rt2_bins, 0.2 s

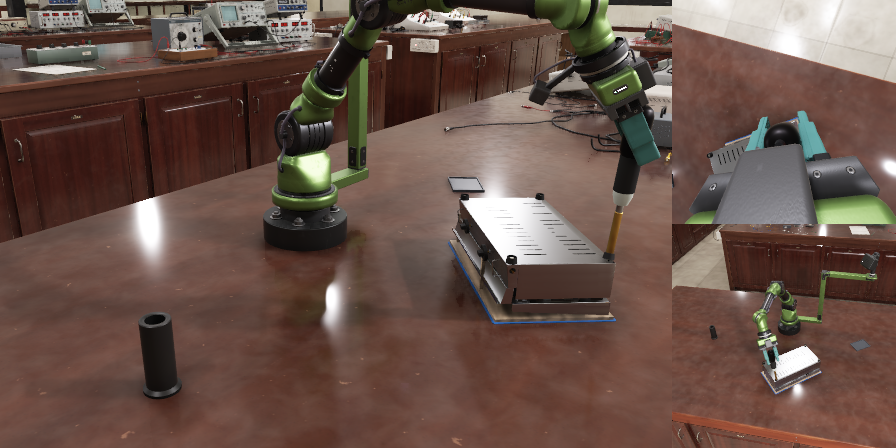R 595 19 272, 40 35 -85, 50 -86 -12, 39. Camera 789 -906 479, -58 74 -35, 79 62 0

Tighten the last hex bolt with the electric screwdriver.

0 130 128 128 128 128 128 176
